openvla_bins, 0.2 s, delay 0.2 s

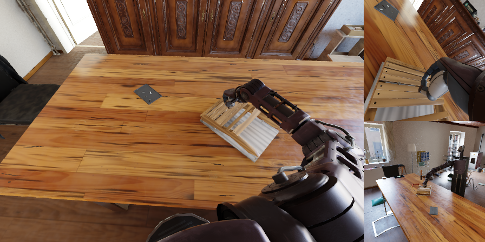R 207 -72 733, 5 58 81, -29 -77 57, 0, tips 15 34 90, 16 45 91, 5 37 57, -8 35 50, -18 34 45. Base. Head -24 53. Camera 651, 0 -60 -80

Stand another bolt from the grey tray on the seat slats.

122 136 123 133 118 102 0 128 128 128 128 128 128 128 128 128 128 128 128 128 128 128 128 128 128 128 128
